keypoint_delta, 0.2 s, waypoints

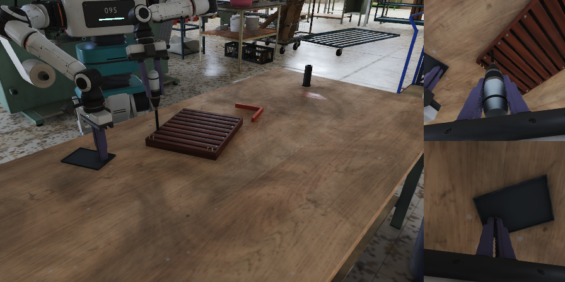R -362 543 911, 0 100 0, -70 0 72, 5. L -197 376 1059, 17 94 -29, 87 0 50, 37. Base. Camera 559, 0 47 88, 100 0 0

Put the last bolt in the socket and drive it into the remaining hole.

R497501498506499500500499506 L500499502468499479531499515 B500500500
